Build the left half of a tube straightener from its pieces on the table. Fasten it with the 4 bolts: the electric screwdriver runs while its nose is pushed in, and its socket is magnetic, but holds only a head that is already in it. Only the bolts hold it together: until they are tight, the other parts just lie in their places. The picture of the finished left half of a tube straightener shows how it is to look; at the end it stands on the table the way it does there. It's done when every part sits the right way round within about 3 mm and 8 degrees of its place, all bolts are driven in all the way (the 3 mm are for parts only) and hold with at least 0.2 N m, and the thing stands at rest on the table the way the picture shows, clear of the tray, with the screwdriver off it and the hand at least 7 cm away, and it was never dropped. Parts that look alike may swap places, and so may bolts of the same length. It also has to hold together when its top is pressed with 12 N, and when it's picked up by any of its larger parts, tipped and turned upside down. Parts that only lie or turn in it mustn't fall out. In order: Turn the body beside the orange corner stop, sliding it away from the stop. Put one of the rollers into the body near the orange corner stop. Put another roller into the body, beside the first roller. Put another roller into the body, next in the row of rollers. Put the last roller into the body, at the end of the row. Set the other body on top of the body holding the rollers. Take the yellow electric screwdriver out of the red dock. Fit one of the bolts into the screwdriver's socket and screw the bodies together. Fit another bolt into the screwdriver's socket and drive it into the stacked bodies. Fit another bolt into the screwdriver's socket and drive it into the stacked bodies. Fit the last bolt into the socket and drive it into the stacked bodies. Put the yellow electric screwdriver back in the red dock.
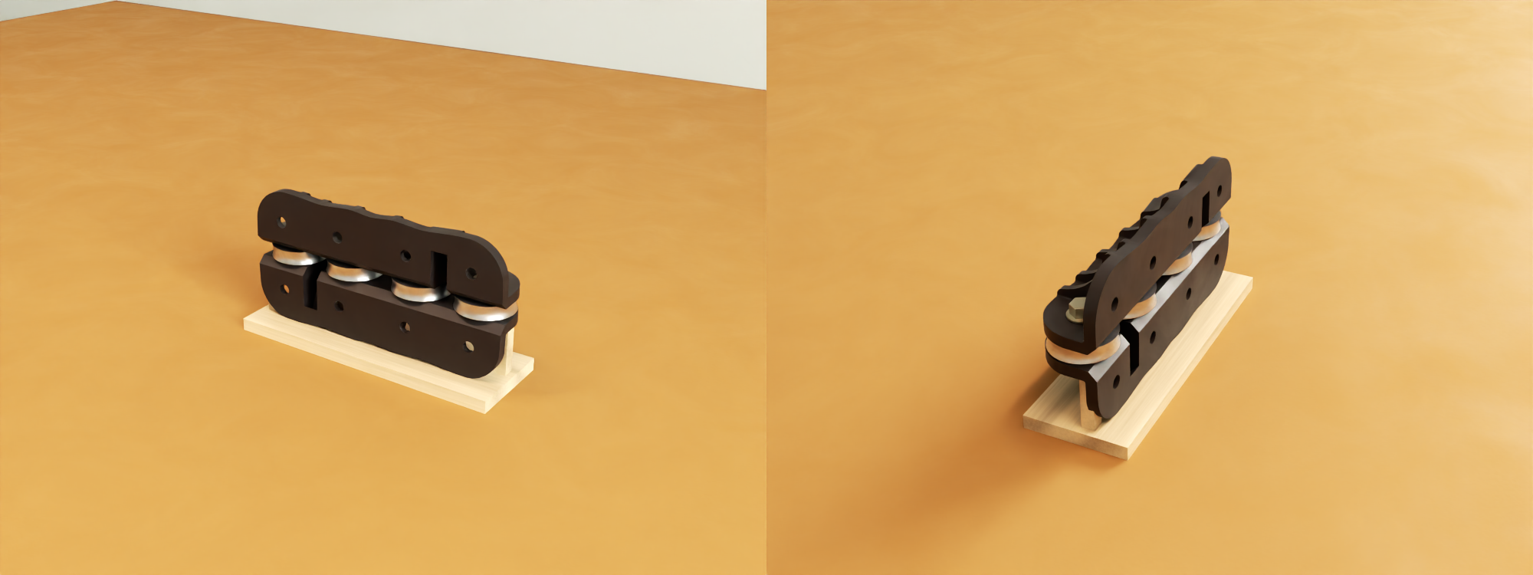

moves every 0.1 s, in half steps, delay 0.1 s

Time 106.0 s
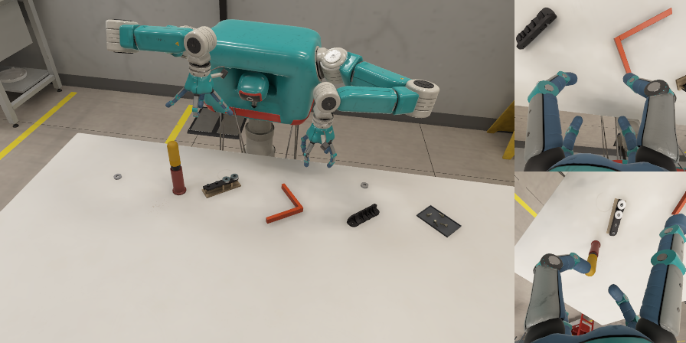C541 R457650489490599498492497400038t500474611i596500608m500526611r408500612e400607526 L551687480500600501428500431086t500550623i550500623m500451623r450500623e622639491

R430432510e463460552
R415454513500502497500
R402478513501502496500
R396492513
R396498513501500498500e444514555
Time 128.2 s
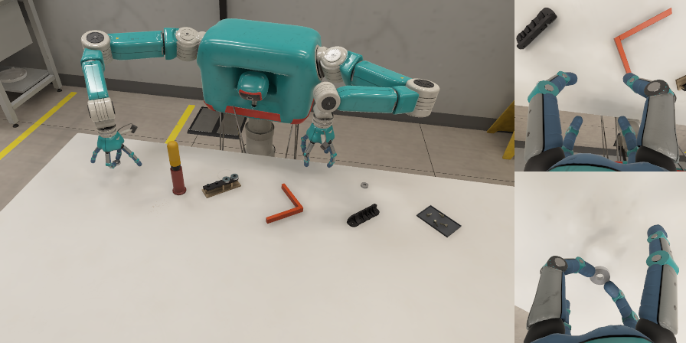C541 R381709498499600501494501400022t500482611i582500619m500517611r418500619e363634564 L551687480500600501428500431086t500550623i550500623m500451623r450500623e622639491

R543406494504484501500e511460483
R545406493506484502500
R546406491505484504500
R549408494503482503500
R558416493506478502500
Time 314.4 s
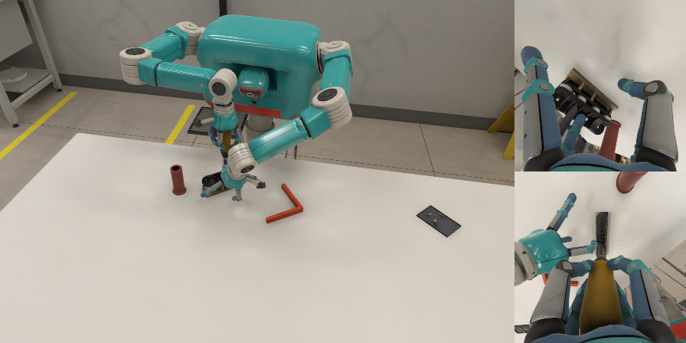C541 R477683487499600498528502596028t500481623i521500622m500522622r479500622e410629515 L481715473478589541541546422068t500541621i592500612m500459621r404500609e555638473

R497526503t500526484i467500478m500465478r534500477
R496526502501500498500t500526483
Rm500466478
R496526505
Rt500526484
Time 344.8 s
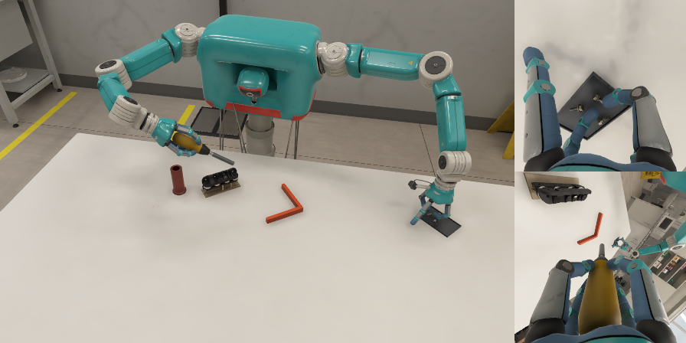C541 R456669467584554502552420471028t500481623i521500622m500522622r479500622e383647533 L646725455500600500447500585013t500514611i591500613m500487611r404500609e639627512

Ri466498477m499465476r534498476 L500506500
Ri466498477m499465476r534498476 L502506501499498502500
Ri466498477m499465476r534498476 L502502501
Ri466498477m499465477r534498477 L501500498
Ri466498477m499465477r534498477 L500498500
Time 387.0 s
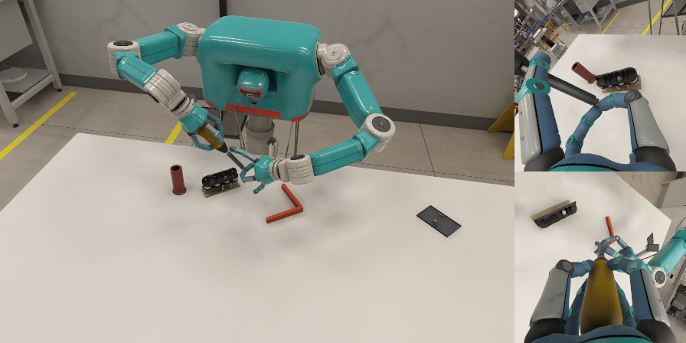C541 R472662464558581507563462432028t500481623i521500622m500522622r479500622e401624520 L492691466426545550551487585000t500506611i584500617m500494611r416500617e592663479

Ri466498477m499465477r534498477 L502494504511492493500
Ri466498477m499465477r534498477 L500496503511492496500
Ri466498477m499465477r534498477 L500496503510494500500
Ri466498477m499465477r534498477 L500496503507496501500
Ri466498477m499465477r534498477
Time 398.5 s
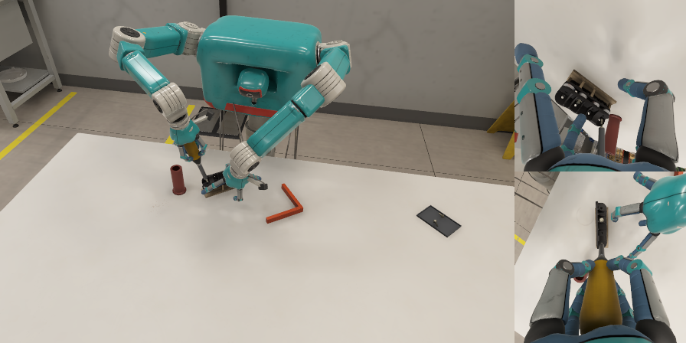C541 R454678472519596521469526409028t500481623i521500622m500523622r479500622e404615520 L482712470478589541536546419067t500541621i595500609m500460621r404500608e547622476

Ri466499476m499465476r533499478 L492518519
Ri466499476m499465476r533499478 L497508513
Ri466499476m499465476r533499478
Ri466499476m499465476r533499478
Ri466499476m499465476r533499478
Ri466499476m499465476r533499478
Ri466499476m499465476r533499478
Ri466499476m499465476r533499478
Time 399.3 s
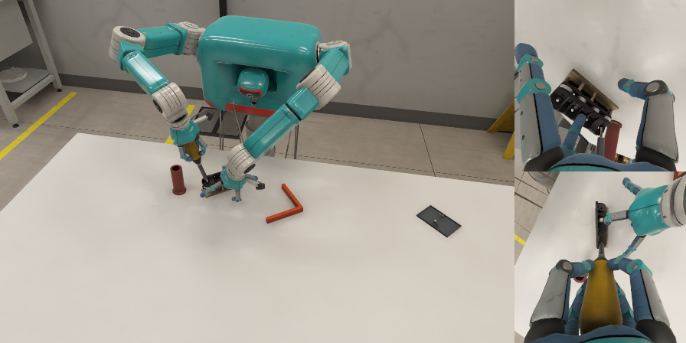C541 R454678472519596521469526409028t500481623i521500622m500523622r479500622e404615520 L481716473479589541540546421067t500541621i595500609m500460621r404500608e544624477

Ri466499476m499465476r533499478
Ri466499476m499465476r533499478
Ri466499476m499465476r533499478
Ri466499476m499465476r533499478
Ri466499476m499465476r533499478
Ri466499476m499465476r533499478
Ri466499476m499465476r533499478
Ri466499476m499465476r533499478
Ri466499476m499465476r533499478
Ri466499476m499465476r533499478
Ri466499476m499465476r533499478
Ri466499476m499465476r533499478
Ri466499476m499465476r533499478
Ri466499476m499465476r533499478
Ri466499476m499465476r533499478
Ri466499476m499465476r533499478
Ri466499476m499465476r533499478
Ri466499476m499465476r533499478
Ri466499476m499465476r533499478
Ri466499476m499465476r533499478
Ri466499476m499465476r533499478
Ri466499476m499465476r533499478
Ri466499476m499465476r533499478
Ri466499476m499465476r533499478
Ri466499476m499465476r533499478
Ri466499476m499465476r533499478
Ri466499476m499465476r533499478
Ri466499476m499465476r533499478
Ri466499476m499465476r533499478
Ri466499476m499465476r533499478
Ri466499476m499465476r533499478
Ri466499476m499465476r533499478
Ri466499476m499465476r533499478
Ri466499476m499465476r533499478
Ri466499476m499464476r533499478
Ri466499476m499464476r533499478
Ri466499476m499465476r533499478
Ri466499476m499465476r533499478
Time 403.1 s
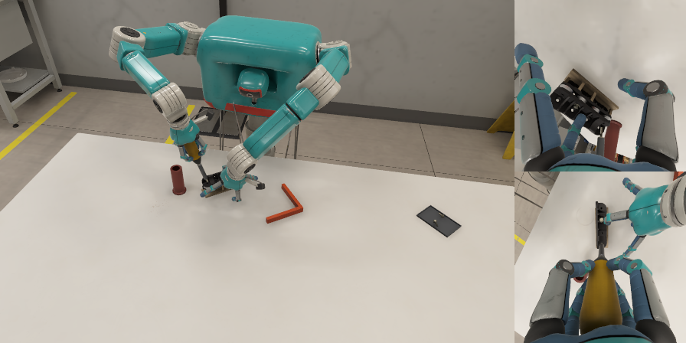C541 R454678472519596521469526409028t500481623i521500622m500523622r479500622e404615520 L481716473479589541540546421067t500541621i595500609m500460621r404500608e544624477

Ri466499476m499465476r533499478
Ri466499476m499464476r533499478
Ri466499476m499464476r533499478
Ri466499476m499464476r533499478
Ri466499476m499464476r533499478
Ri466499476m499464476r533499478
Ri466499476m499464476r533499478
Ri466499476m499464476r533499478
Ri466499476m499464476r533499478
Ri466499476m499464476r533499478
Ri466499476m499464476r533499478
Ri466499476m499464476r533499478
Rm499464476r533499478
Rm499464476r533499478
Rm499464476
Rm499464476
Rm499464476
Rm499464476
Rm499464476
Rm499464476
Rm499464476
Rm499464476
Rm499464476
Rm499464476
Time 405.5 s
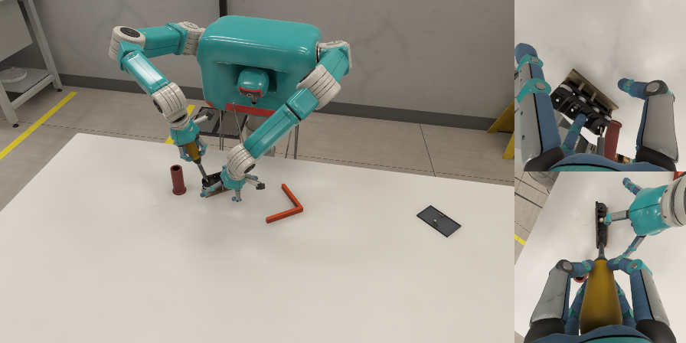C541 R454678472519596521469526409028t500481623i521500622m500522622r479500622e404615520 L481716473479589541540546421067t500541621i595500609m500460621r404500608e544624477

Rm499464476
Rm499464476
Rm499464476
Rm499464476
Rm499464476
Rm499464476
Rm499464476
Rm499464476
Rm499464476
Rm499464476
Rm499464476
R500496503m499464476
R499500502m499464475
R499504502501502498500m499464475
R499504502m499464476
R500502500m499464476
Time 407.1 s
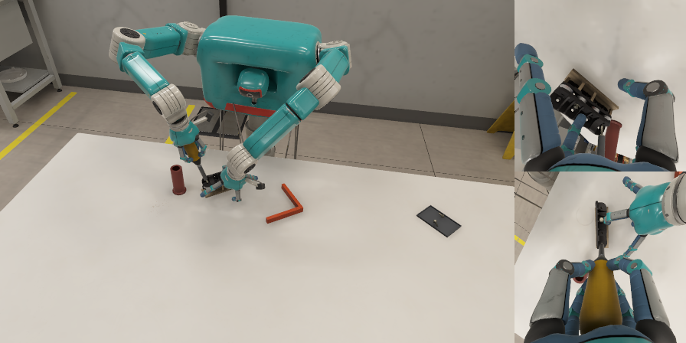C541 R454680472519596522468527409028t500481623i521500622m500522622r479500622e404616520 L481716473479589541540546421067t500541621i595500609m500460621r404500608e544624477

R500500500m499464476
R500500503500496500500m499464475
R500498503498488499500m499464475
R500496500495482496500m499464475
R500496500495480496500m499464476
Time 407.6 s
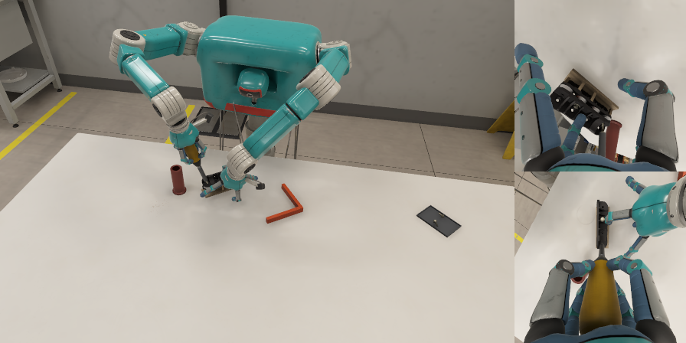C541 R454681472519596522473527407028t500481623i521500622m500522622r479500622e404617520 L481716473479589541540546421067t500541621i595500609m500460621r404500608e544624477

R499498502495478496500m499464475
R499496502495476493500m499464475
R499496502494474495500m499464475e500500500
R502494501493474496500m499464475 Le493496502
R506492505491474498500m499464475
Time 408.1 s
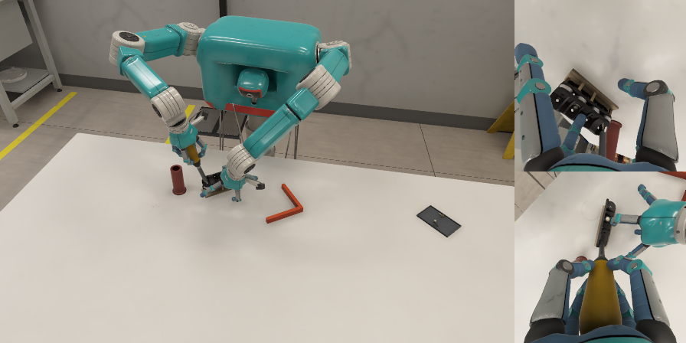C541 R453681472518596522496523403028t500481623i521500622m500522622r479500622e403618520 L480716473479589541540546421067t500541621i595500609m500460621r404500608e544624477

R506492508490478502500m499464475
R508496512492482504500m499464475
R498496499501506498500m499465476 L500494500
Ri466500477m499465476
R497498497504506498500m499464476
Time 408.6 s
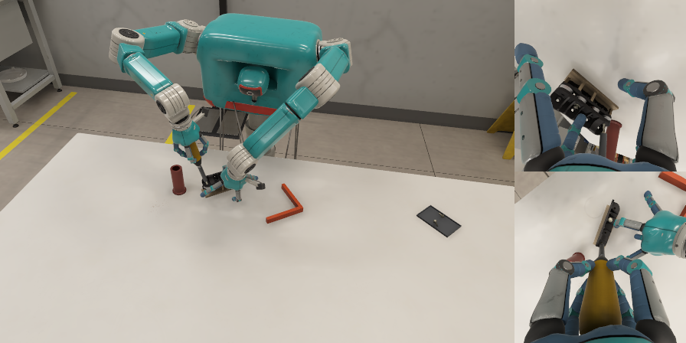C541 R454680472517597520504519402028t500481623i521500622m500523622r479500622e403616520 L481715473479589541540546421067t500541621i595500609m500460621r404500608e543624477

Rm499464476
Rm499464476
Rm499464476
R500496503m499464476
Rm499464476
Rm499464476
Rm499464476
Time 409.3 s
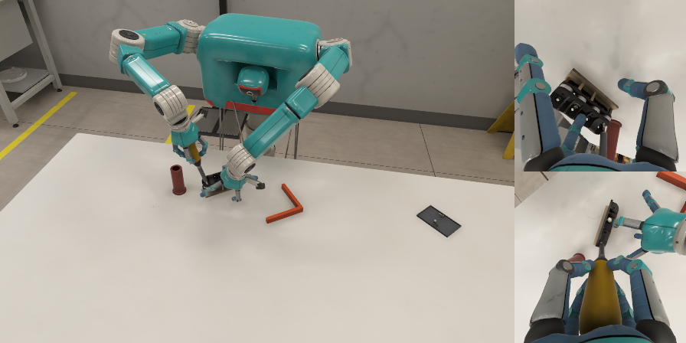C541 R454680472517596520504520402028t500481623i521500622m500522622r479500622e403617520 L481715473479589541540546421067t500541621i595500609m500460621r404500608e543623477

Rm498464476
Rm498464476
Rm498464476
Rm498464476
Rm498464476
Rm498464476
Rm498464476
Rm498464476
Rm498464476
Rm498464475
Rm498464476
Rm498464476
Rm498464476
Rm498464475
Rm498464475
Rm498464476
Rm498464476
Rm498464476
Rm498464475
Rm498464475
Rm498464476
Rm498464475
Rm498464475
Rm498464475
Rm498464475
Rm498464475
Rm498464475
Rm498464475
Rm498464475
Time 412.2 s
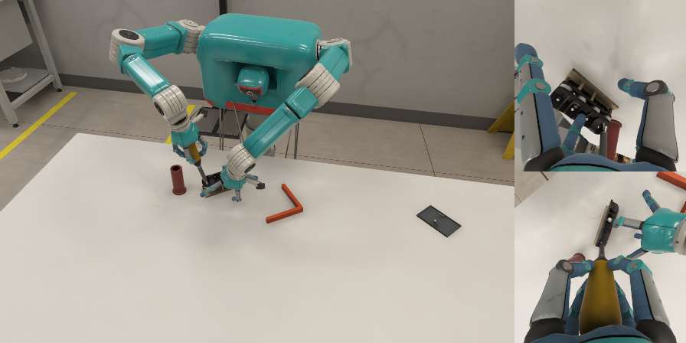C541 R454680472517596520504520402028t500481623i521500622m500522622r479500622e403617520 L481715473479589541540546421067t500541621i595500609m500460621r404500608e543623477

Rm498464475
Rm498464475
Rm498464475
Rm498464475
Rm498464475
Rm498464475
R500492503500506503500m498464475
R500488503502512504500m498464475
R502488501503516503500m498464475
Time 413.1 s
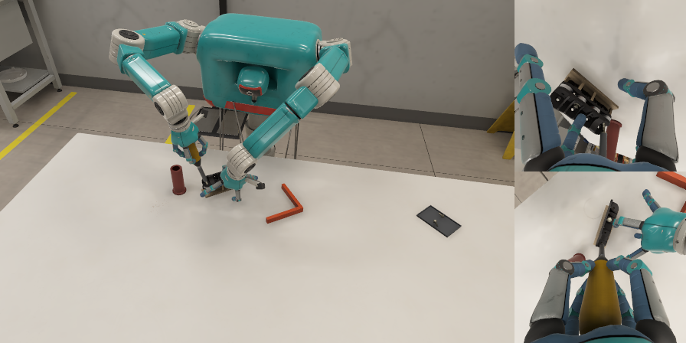C541 R454680472517596520502520402028t500481623i521500622m500522622r479500622e403617520 L481715473479589541540546421067t500541621i595500609m500460621r404500608e543623477

R502492501503520503500m498464475
R500494503503520505500m498464475
R500494503503520505500m498464475
R503494503505520504500m498464475
R502496501505520504500m498464475
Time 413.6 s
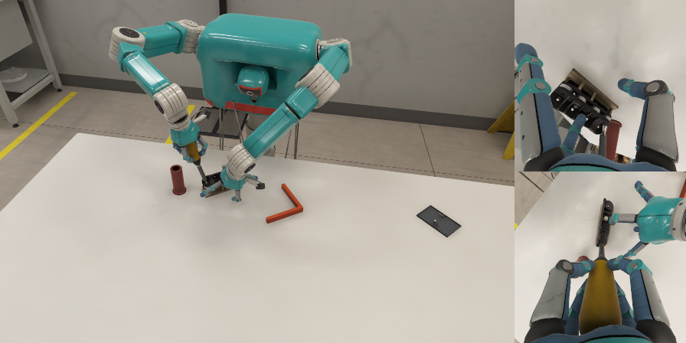C541 R454679472517596520485523404028t500481623i521500622m500522622r479500622e404615520 L481715473479589541540546421067t500541621i595500609m500460621r404500608e543623477

R500496503503520505500m498464475e504490501
R500494503502518504500m498464475
R502492501502512501500m498464475
Rm498464475
Rm498464475
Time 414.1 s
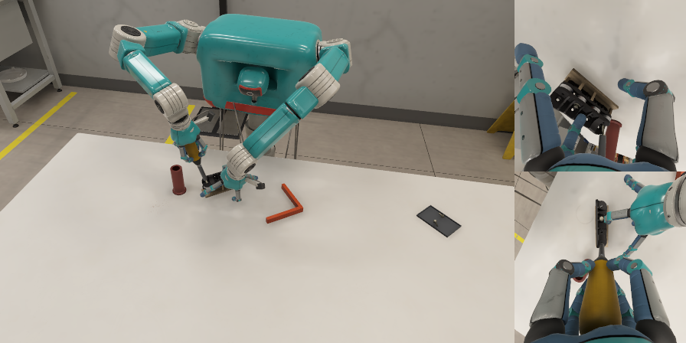C541 R454679472517596521469525409028t500481623i521500622m500522622r479500622e405614520 L481715473479589541540546421067t500541621i595500609m500460621r404500608e543623477

R500496503m498464475
Rm498464475
Rm498464475
Rm498464475
Rm498464475
Rm498464475
Rm498464475
Rm498464475
Rm498464475
Rm498464475
Rm498464475
Rm498464475
Rm498464475
Rm498464475
Rm498464475r534500477
Rm498464475
Rm498464475
Rm498464475
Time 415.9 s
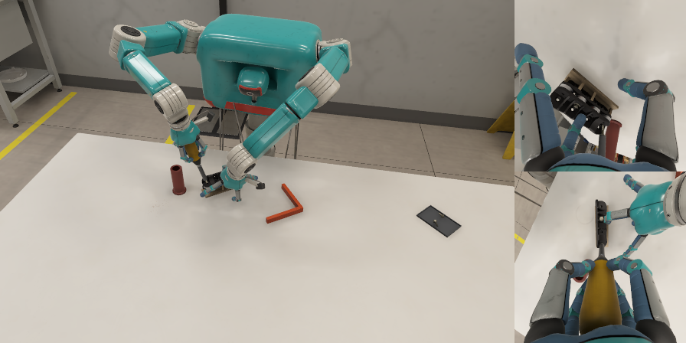C541 R454679472517596521468526409028t500481623i521500622m500522622r479500622e404614520 L481715473479589541540546421067t500541621i595500609m500460621r404500608e543623477

Rm498464475
Rm498464475
Rm498464475
Rm498464475
Rm498464475
Rm498464475
Rm498464475
Rm498464475
Rm498464475
Rm498464475
Rm498464475
Rm498464475
Rm498464475
Rm498464475
Rm498464475
Rm498464475
Rm498464475
Rm498464475
Rm498464475
Ri466501477m498464475
Ri466501477m498464475
Ri466501477m498464475r534501477
R499500502501500498500i466501477m498464475r534501477
R499502502503500497500i466501477m498464475r534501477
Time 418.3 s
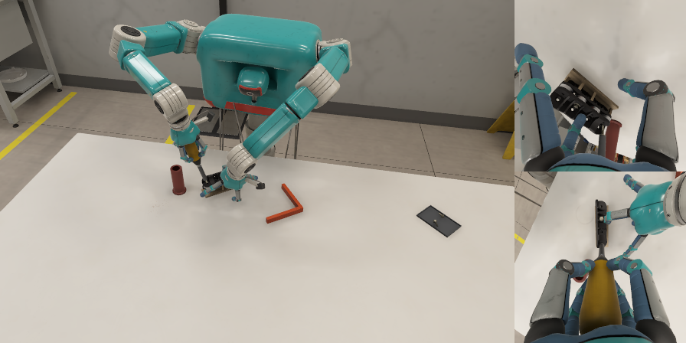C541 R454679472517596521468526409028t500481623i521500622m500522622r479500622e404614520 L481715473479589541540546421067t500541621i595500609m500460621r404500608e543623477

R500502500i466501477m498464475r534501477
R500500500i466501477m498464475r534501477
R500498500498492499500i466501477m498464475r534501477
R499496502497484497500i466501477m498464475r534501477
R499496502495480496500i466501477m498464475r534501477
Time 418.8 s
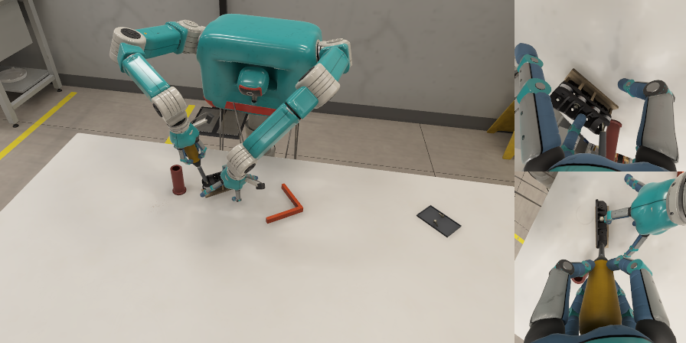C541 R454681472519596522471527408028t500481623i521500622m500522622r479500622e404616519 L481715473479589541540546421067t500541621i595500609m500460621r404500608e543623477

R500496503494478495500i466501477m498464475r534501477
R500496500494476495500i466501477m498464475r534501477
R500496500494474495500i466501477m498464475r534501477
R502496501494474498500i466501477m498464475r534501477
R503494505493474499500i466501477m498464475r534501477
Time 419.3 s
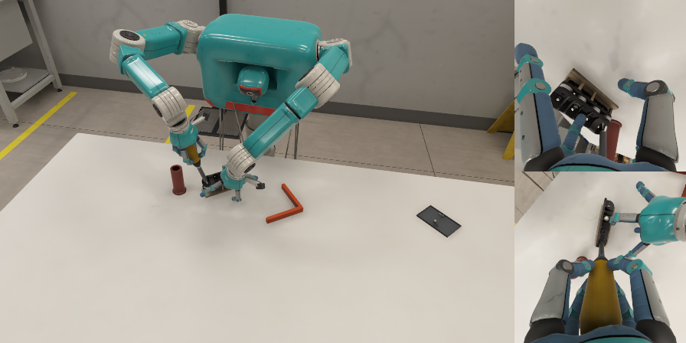C541 R454681472518596522492523403028t500481623i521500622m500522622r479500622e404618519 L481715473479589541540546421067t500541621i595500609m500460621r404500608e543623477

R506492508490476500500m498464475r534501477e499488502
R508492509489480501500m498464475r534501477
R508492512491490505500m498464475r534501477
R508494512494502508500i466501477m498464475r534501477
R508492509495508506500i466501478m498464475r534501477
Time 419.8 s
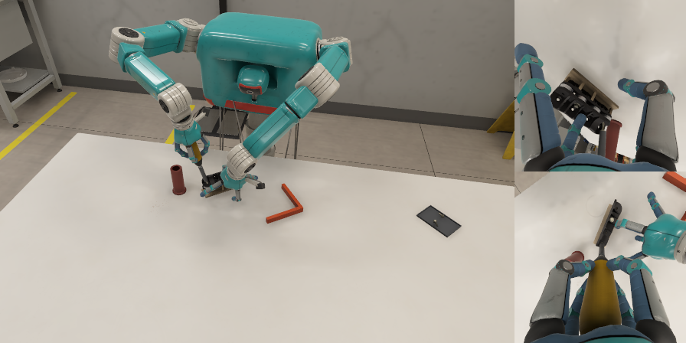C541 R455681473513598517511516402028t500481623i521500622m500522622r479500622e403615520 L481715473479589541540546421067t500541621i595500609m500460621r404500608e543623477

R508494509495508506500i466501478m498464475r534501477
R510494510495510506500i466501478m498464475r534501477
R510494510495510506500i466501477m498464475r534501477
R508494512494510508500i466501477m498464475r534501477
R508494512494510508500i466501477m498464475r534501477
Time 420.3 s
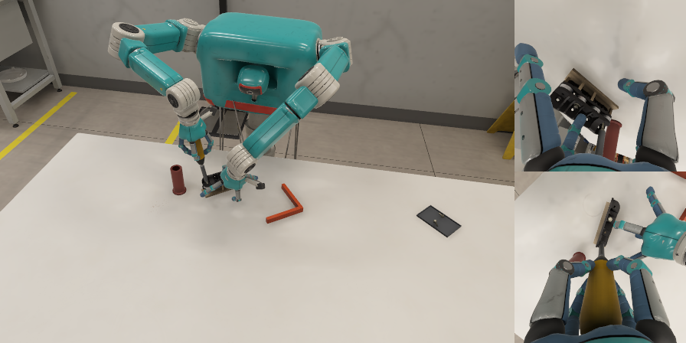C541 R457680475509599512502512401028t500481623i521500622m500522622r479500622e404612521 L481715473479589541540546421067t500541621i595500609m500460621r404500608e543623477

R510494510495510506500i466501477m498464475r534501477
R508494509495510506500i466501477m498464475r534501477
R510496510495510506500i466501477m498464475r534501477
R510496510495508506500i466501477m498464475r534501477
R510496510493504505500i466501477m498464475r534501477
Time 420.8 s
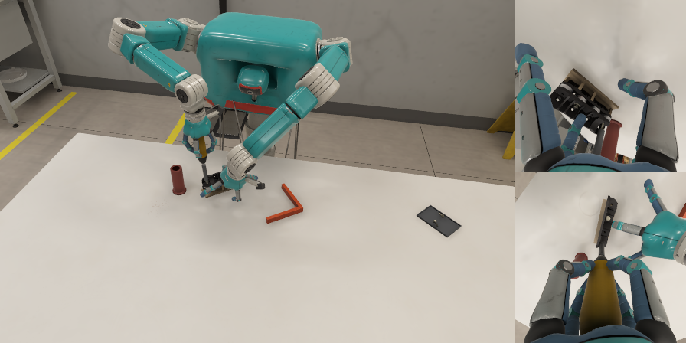C541 R459680478503600506492507401028t500481623i521500622m500522622r479500622e405609521 L481715473479589541540546421067t500541621i595500609m500460621r404500608e543623477

R510496510493502505500i466501477m498464475r534501477
R507498511496500505500i466501477m498464475r534501477
R503498505497500503500i466501477m498464475r534501477e507492501
R502500504i466501477m498464475r534501477
Ri466501477m498464475r534501477
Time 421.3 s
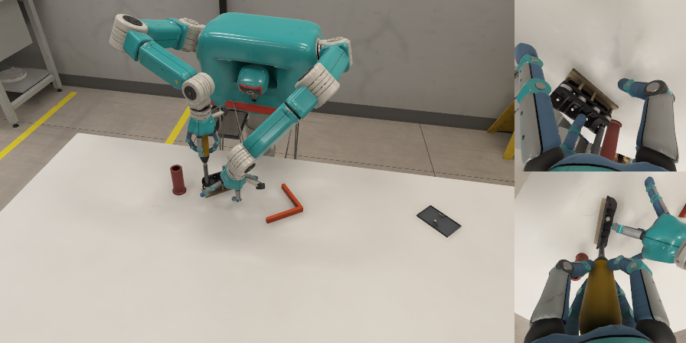C541 R461681479499600502490502401028t500481623i521500622m500522622r479500622e407607521 L481715473479589541540546421067t500541621i595500609m500460621r404500608e543623477

R500498503i466501477m498464475r534501477
R500498500i466501477m498464475r534501477
R502500501i466501477m498464475r534501477
R502500501i466501477m498464475r534501477
R500500503i466501477m498464475r534501477
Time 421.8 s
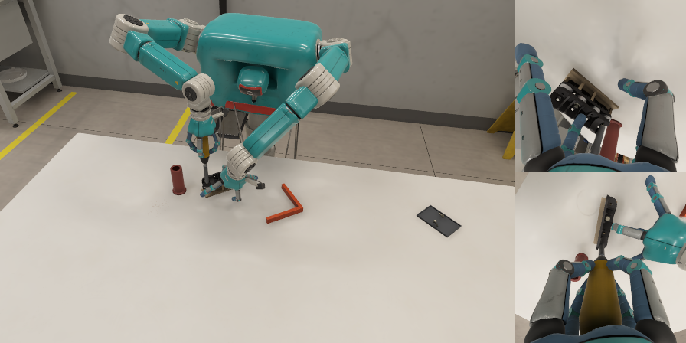C541 R461682479499600502489502401028t500481623i521500622m500522622r479500622e407607521 L481715473479589541540546421067t500541621i595500609m500460621r404500608e543623477

R500502503i466501477m498464475r534501477
R502496501i466501477m498464475r534501477
Ri466501477m498464475r534501477
R500496503i466501477m498464475r534501477
Ri466501477m498464475r534501477
Ri466501477m498464475r534501477
